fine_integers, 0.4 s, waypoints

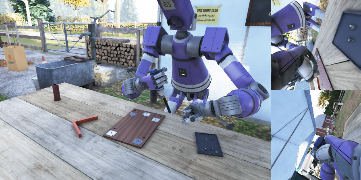R 475 107 295, -55 72 42, 82 57 9, 0, tips 35 64 103, 20 38 68, 5 37 67, -9 34 61. L 473 175 77, 45 -70 -55, 87 49 7, 0, tips 19 -41 106, 20 -54 107, 7 -44 64, -10 -42 57. Base. Camera 1186 430 498, -77 -54 -35, -58 82 0
47454,10678,29461,-4731,-10850,-9001,0,3509,6430,10269,2007,3798,6750,541,3705,6697,-944,3373,6120,47323,17504,7682,11445,18851,-5210,0,1857,-4085,10579,1964,-5361,10732,670,-4423,6424,-1020,-4232,5704,0,0,0

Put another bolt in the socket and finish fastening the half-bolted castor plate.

47453,13049,28914,-4731,-10850,-9001,0,3452,6582,10189,2092,4419,5759,541,4391,5876,-1037,4385,5340,47951,15471,7746,12259,17274,-6268,0,1916,-4368,10447,1964,-5061,10532,667,-4427,6419,-1016,-4161,5769,1,1,1
